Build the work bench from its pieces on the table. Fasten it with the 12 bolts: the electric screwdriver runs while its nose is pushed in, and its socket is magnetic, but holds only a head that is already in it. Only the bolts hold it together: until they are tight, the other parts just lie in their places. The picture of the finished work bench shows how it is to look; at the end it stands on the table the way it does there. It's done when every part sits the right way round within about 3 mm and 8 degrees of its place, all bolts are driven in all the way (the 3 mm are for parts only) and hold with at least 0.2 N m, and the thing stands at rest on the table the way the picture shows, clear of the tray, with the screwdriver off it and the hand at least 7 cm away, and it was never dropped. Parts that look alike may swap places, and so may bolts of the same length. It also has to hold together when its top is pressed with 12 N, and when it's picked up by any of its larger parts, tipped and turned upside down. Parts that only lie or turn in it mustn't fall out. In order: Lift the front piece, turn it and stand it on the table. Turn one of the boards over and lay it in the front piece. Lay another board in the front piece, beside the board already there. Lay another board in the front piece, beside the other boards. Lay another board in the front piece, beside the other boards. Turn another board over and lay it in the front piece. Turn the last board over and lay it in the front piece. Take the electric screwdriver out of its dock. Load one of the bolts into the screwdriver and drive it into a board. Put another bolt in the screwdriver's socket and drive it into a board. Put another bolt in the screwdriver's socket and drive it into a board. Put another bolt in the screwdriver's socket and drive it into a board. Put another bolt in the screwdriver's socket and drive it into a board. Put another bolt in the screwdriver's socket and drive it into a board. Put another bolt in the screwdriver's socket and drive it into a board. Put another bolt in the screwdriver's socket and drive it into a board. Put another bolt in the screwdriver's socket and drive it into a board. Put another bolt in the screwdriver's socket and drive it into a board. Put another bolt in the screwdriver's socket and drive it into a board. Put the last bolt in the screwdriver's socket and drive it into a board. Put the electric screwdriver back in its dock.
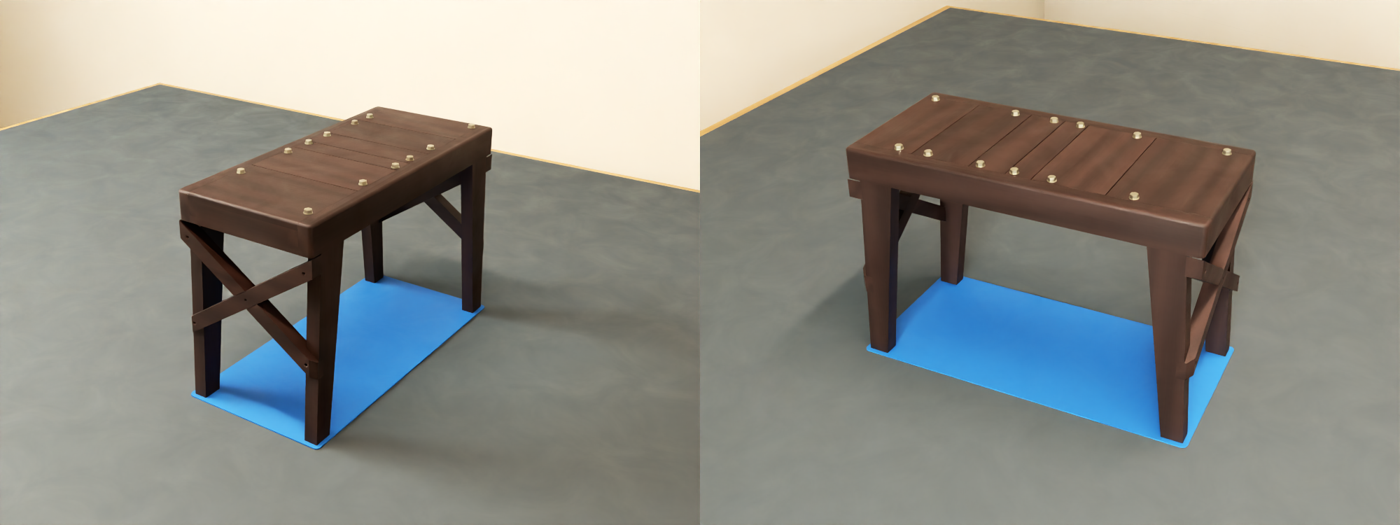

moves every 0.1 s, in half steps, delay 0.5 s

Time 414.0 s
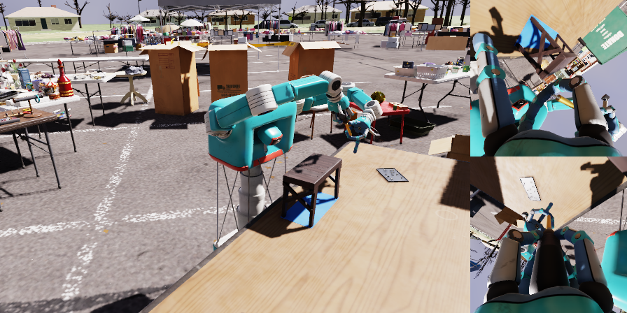C523 R610599581546576546436493576028t500480622i520500623m500521622r480500622e520567527 L629631598437547439570501428000t500505611i593500612m500496610r410500614e650597702

Rt501523487i467496478m507469480r526496485 Lr498500498
Rt501523487i467496478m507469480r526496485
Rt501523487i467496478m507469480r526496485
Rt501523487i467496478m507469480r526496485
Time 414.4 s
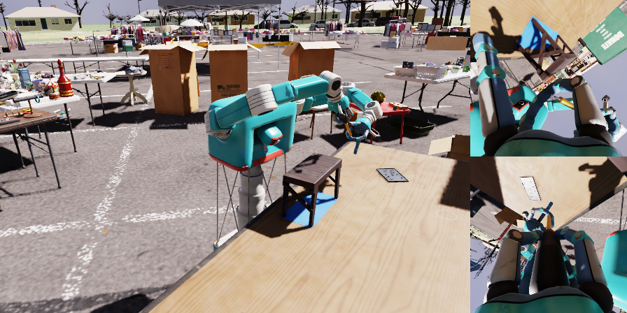C523 R610599581546576546436493576028t500480622i520500623m500521622r480500622e520568527 L629631598437547439570501428000t500505611i593500612m500496610r409500613e650597702

Rt501523487i467496478m507469480r526496485
Rt501523487i467496478m507469480r526496485
Rt501523487i467496478m507469480r526496485
Rt501523487i467496478m507469480r526496485
Rt501523487i467496478m507469480r526496485
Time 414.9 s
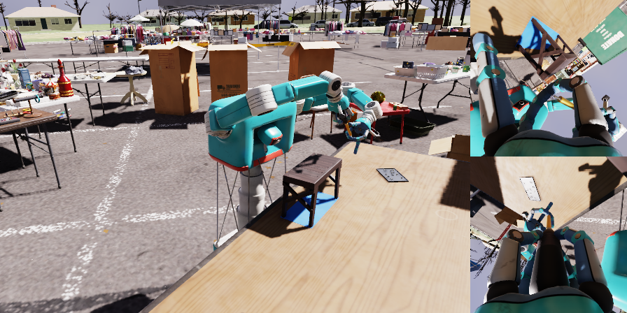C523 R610599580546576546436493576028t500480622i520500623m500521622r480500622e520568527 L629631598437547439570501428000t500505611i593500612m500496610r410500614e650597702

Rt501523487i467496478m507469480r526496485
Rt501523487i467496478m507469480r526496485
Rt501523487i467496478m507469480r526496485
Rt501523487i467496478m507469480r526496485
Rt501523487i467496478m507469480r526496485
Rt501523487i467496478m507469480r526496485
Rt501523487i467496478m507469480r526496485
Rt501523487i467496478m507469480r526496485
Rt501523487i467496478m507469480r526496485
Rt501523487i467496478m507469480r526496485
Rt501523487i467496478m507469480r526496485
Rt501523487i467496478m507469480r526496485
Rt501523487i467496478m507469480r526496485
Rt501523487i467496478m507469480r526496485
Rt501523487i467496478m507469480r526496485
Rt501523487i467496478m507469480r526496485
Rt501523487i467496478m507469480r526496485
Rt501523487i467496478m507469480r526496485
Rt501523487i467496478m507469480r526496485
Rt501523487i467496478m507469480r526496485
Rt501523487i467496478m507469480r526496485
Rt501523487i467496478m507469480r526496485
Rt501523487i467496478m507469480r526496485
Rt501523487i467496478m507469480r526496485
Rt501523487i467496478m507469480r526496485
Rt501523487i467496478m507469480r526496485
Rt501523487i467496478m507469480r526496485
Rt501523487i467496478m507469480r526496485
Rt501523487i467496478m507469480r526496485
Rt501523487i467496478m507469480r526496485
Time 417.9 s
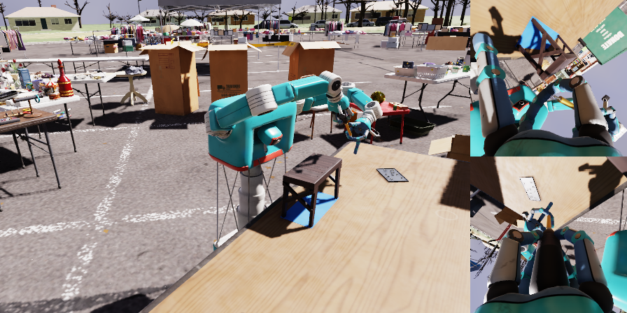C523 R610599580546576546436493576028t500480622i520500623m500521622r480500622e520568527 L629631598437547439570501428000t500505611i593500612m500496610r410500614e650597702

Rt501523487i467496478m507469480r526496485
Rt501523487i467496478m507469480r526496485
Rt501523487i467496478m507469480r526496485
Rt501523487i467496478m508469480r526496485
Rt501523487i467496478m508469480r526496485
Rt501523487i467496478m508469480r525496485
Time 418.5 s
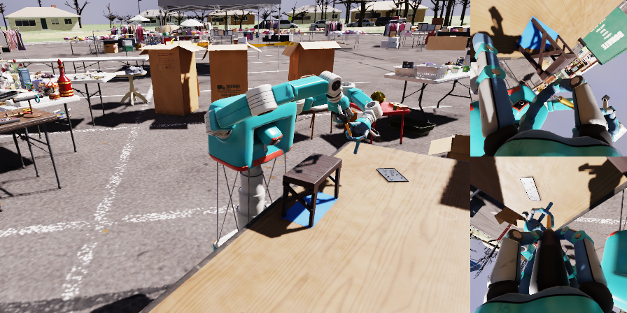C523 R610599580546576546436493576028t500480622i520500623m500521622r480500622e520568527 L629631598437547439570501428000t500505611i593500612m500496610r410500614e650597702

Rt501523487i467496478m508469480r525496485
Rt501523487i466496478m508469480r526496485
Rt501523487i466496478m508469480r526496485
Rt501523487i467496478m508469480r526496485
Rt501523486i467496478m508469479r525496484
Rt501523487i467496478m508469480r525496485
R494490498t501523487i467496478m508469480r525496485
R489484495t501523487i466496478m508469480r525496485
R484478488t501523487i466496478m508469480r525496485
R479474482499500502500t501523487i467496478m508469480r525496485
R475470477495498504500t501523487i467496478m508469480r525496485 L502494507
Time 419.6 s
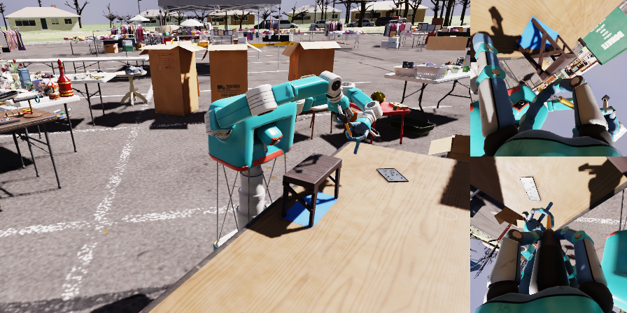C523 R610599580546576546436493576028t500480622i520500623m500521622r480500622e520568527 L629631598437547439570501428000t500505611i593500612m500496610r410500614e650597702

R473470473490498507500t501523487i467496478m508469480r525496485 L507490510501500498500
R474474474481496516500t501523487i466496478m508469480r525496485 L517490515504500495500
R478482472472494524500t501523487i467496478m508469480r525496485 L524496518507502488500
R484492471463490530500t501523486i467496478m508469479r525496485 L534506522514504478500
